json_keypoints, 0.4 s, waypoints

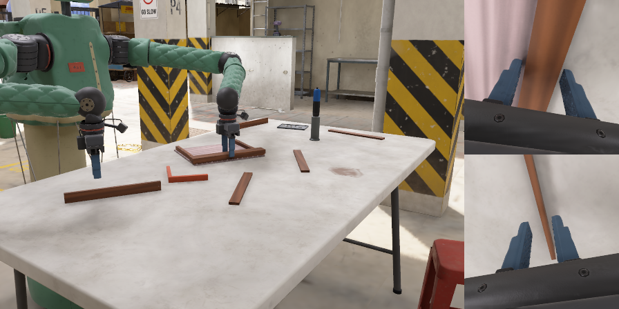R 727 -407 81, 0 0 -100, 85 -53 0, 26. L 802 149 33, 0 1 -100, 88 -48 0, 48. Base. Camera 1755 -1153 470, -56 78 -27, 81 58 0
{"right": {"points": [726.3, -406.9, 201.3, 706.9, -394.4, 81.3, 746.3, -419.0, 81.4]}, "left": {"points": [801.6, 148.3, 153.0, 832.0, 132.8, 32.9, 771.8, 165.5, 33.0]}, "base": [0.0, 0.0, 0.000]}

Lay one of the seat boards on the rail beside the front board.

{"right": {"points": [726.4, -406.3, 157.0, 707.0, -393.8, 36.9, 746.4, -418.3, 37.0]}, "left": {"points": [801.0, 148.1, 196.4, 831.3, 132.5, 76.4, 771.2, 165.2, 76.5]}}
